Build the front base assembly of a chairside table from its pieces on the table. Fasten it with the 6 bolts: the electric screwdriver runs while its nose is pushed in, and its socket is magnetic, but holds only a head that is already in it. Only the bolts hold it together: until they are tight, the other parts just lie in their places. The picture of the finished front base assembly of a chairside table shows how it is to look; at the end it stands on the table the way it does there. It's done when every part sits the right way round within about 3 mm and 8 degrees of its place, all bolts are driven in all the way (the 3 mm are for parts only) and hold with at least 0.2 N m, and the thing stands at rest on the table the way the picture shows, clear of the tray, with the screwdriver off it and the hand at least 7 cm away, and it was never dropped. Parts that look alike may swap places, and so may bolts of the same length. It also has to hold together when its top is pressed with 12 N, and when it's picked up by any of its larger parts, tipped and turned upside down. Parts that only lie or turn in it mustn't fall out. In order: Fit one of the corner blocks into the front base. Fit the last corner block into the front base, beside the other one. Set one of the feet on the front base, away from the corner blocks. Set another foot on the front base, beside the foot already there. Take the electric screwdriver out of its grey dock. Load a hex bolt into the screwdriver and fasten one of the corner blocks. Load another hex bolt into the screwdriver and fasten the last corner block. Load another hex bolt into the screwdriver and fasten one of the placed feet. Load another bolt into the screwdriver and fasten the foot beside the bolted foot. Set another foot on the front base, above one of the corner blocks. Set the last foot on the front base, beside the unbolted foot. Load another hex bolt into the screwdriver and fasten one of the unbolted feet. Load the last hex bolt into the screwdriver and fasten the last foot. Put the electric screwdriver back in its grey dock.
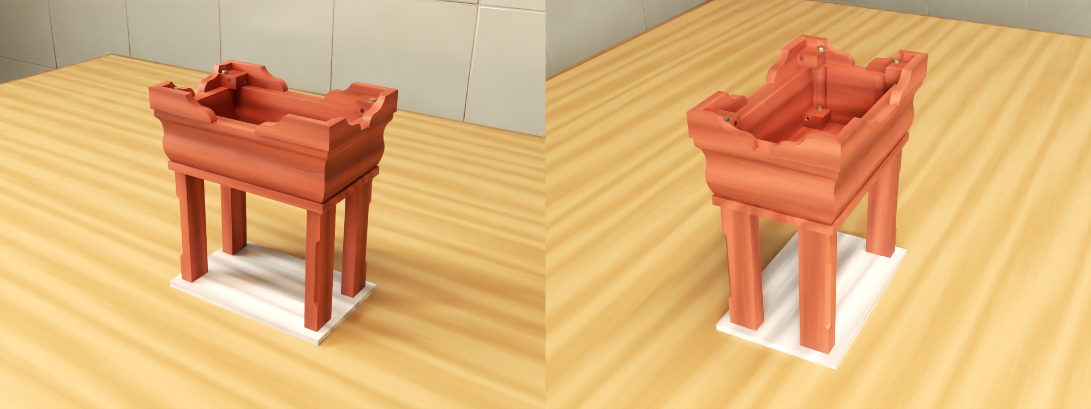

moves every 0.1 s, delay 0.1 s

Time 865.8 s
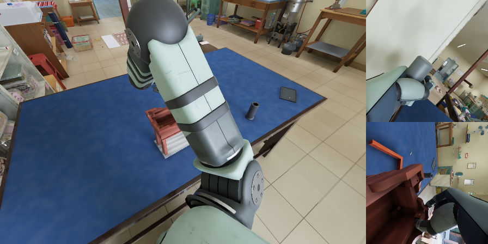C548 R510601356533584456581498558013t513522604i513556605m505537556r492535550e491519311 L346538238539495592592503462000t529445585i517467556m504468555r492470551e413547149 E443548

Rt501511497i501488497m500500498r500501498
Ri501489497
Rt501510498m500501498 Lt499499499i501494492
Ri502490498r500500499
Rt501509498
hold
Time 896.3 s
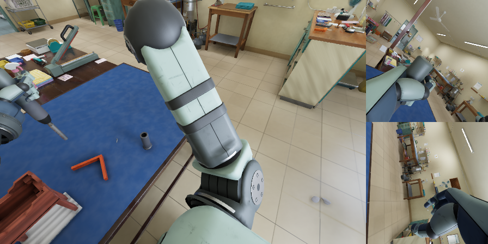C548 R485570417544579543487458590026t512512604i512566605m505536562r492534555e490520311 L418547324550494586586503450000t529445585i517467556m504468556r492470551e417525205 E443548

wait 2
Rt500498500i500503500
Rt500492501i500509501 Lm500493492
Rt500484500i500516500
Rt500481499i500518498
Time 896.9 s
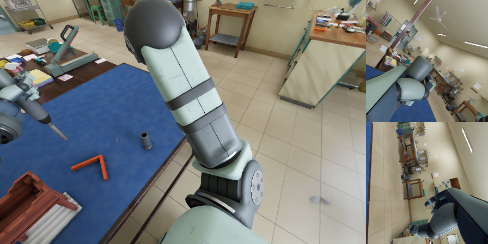C548 R485570417544579543487458590035t512508605i512573606m505536562r492534555e490520311 L418547324550494586586503450000t529445585i517467556m504468555r492470550e417525205 E443548

Rt501485498i501513498
hold
Ri500502499
hold
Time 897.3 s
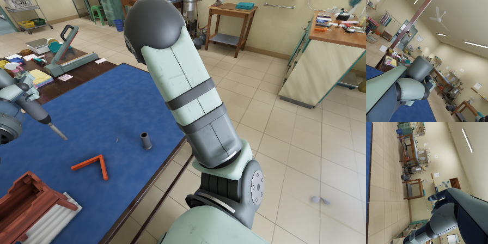C548 R485570417544579543487458590059t513490604i513588604m505536562r492534555e490520311 L418547324550494586586503450000t529445585i517467556m504468555r492470550e417525205 E443548

hold
hold
hold
hold
Lm500493493
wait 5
Lt499498500
hold
hold
Lm501493492
hold
Lt499498498
hold
hold
Lm500493492
hold
Lr499492494
R501499498
R503504499
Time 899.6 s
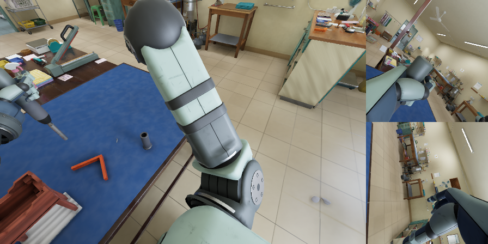C548 R485570417544579543487458590059t513490603i513585605m505536562r492534555e490520311 L418547324550494586586503450000t529445586i517467556m505468556r492470550e417525205 E443548

R505510501499500501500t500505501i500499500
R508517503498499502500t500508500i500496499 L501499498t499499498m499493492
R510523504497499504500t500511496i500493495
R513530504494498507500t500511490i500491490
